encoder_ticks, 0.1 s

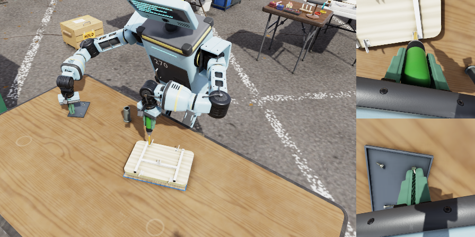R joints 78 52 -67 82 70 -81 151, 526 -386 15, 0 0 -100, 83 -55 0, 3. L joints 107 39 -83 109 86 -94 71, 465 160 184, -1 0 -100, 2 -100 0, 33. Torso joints 431. Base. Camera 1232 803 1094, -64 -40 -65, -58 81 7
2939,2645,1281,2985,2846,1131,3762,3,3266,2488,1098,3289,3025,981,2853,33,431,0,0,2048

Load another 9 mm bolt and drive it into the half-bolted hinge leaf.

2938,2645,1281,2983,2847,1131,3761,6,3264,2490,1097,3290,3022,982,2853,23,430,0,0,2048
